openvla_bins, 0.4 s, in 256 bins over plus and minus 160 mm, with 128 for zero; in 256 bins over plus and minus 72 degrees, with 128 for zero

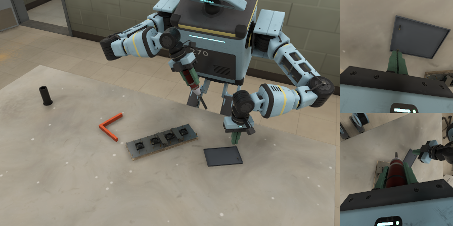R 97 -132 1221, 46 80 39, 70 -6 -71, 36. L 275 119 1216, -1 77 64, -100 5 -7, 2. Base. Camera 921, 0 -77 -64

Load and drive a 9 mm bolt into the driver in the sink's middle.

128 128 128 128 128 128 62 116 105 139 130 154 174 0 128 128 128
